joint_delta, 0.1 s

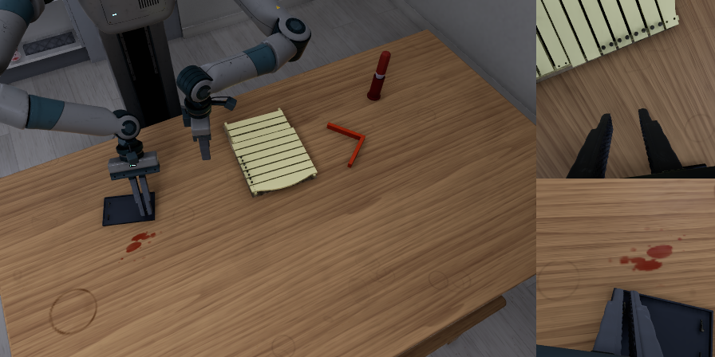R joints 94 32 -126 113 -135 66 -66, 639 -197 31, 48 -12 -87, -23 -97 0, 8. L joints 74 18 -78 99 -104 99 149, 577 21 116, 0 0 -100, 94 -33 0, 36. Torso joints 685. Base. Camera 1363 -197 1133, -50 27 -82, 46 89 2

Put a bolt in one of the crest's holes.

R499502498499496494494501 B500500500
